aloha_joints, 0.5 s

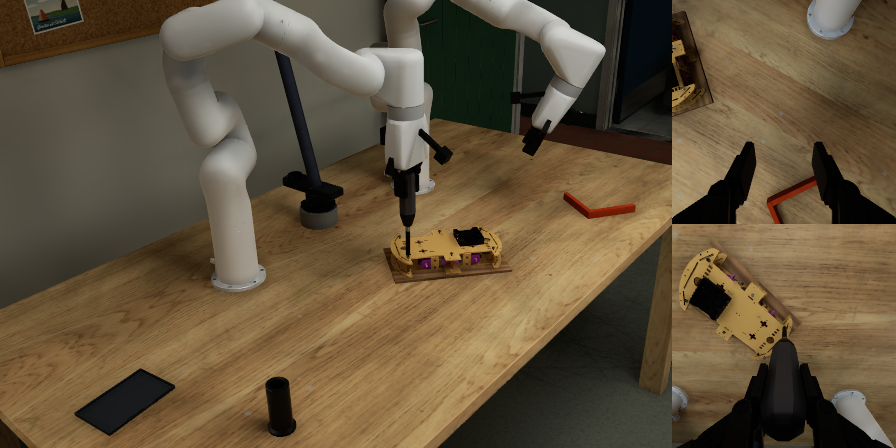R joints 34 -15 5 133 2 62 36, 361 -83 226, 0 1 -100, 3 -100 -1, 33. L joints 75 16 -94 122 19 87 1, 400 381 190, -39 -22 -89, -49 87 0, 60. Camera 1227 -1187 815, -63 64 -44, 73 68 -6
[1.311, 0.280, -1.635, 2.131, 0.338, 1.520, 0.022, 0.67, 0.589, -0.266, 0.088, 2.321, 0.034, 1.083, 0.625, 0.37]

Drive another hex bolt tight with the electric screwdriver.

[1.311, 0.280, -1.635, 2.130, 0.338, 1.520, 0.022, 0.67, 0.589, -0.272, 0.087, 2.306, 0.034, 1.104, 0.621, 0.00]
